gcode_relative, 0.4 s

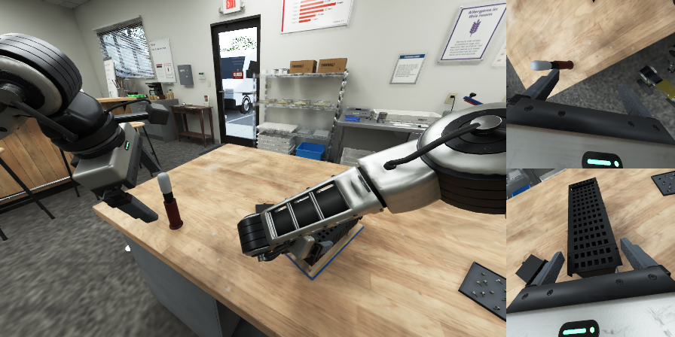R 481 -42 122, 67 -53 -52, -62 -78 0, 103. L 347 281 290, 42 0 -91, -78 -51 -36, 108. Base. Camera 129 22 474, 87 22 -45, 24 -97 0

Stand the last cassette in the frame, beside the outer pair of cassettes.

T1 G91 G1 X-1.4 Y1.7 Z8.0 A-0.2 B0.5 C0.5 S108.1
